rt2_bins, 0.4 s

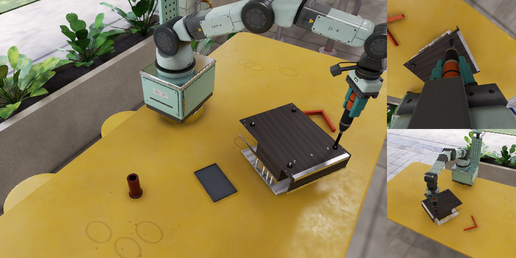R 655 2 312, 1 0 -100, 63 -78 0, 34. Camera 673 -879 911, -42 60 -68, 82 57 0

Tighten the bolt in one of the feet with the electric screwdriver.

0 128 128 126 128 128 128 255
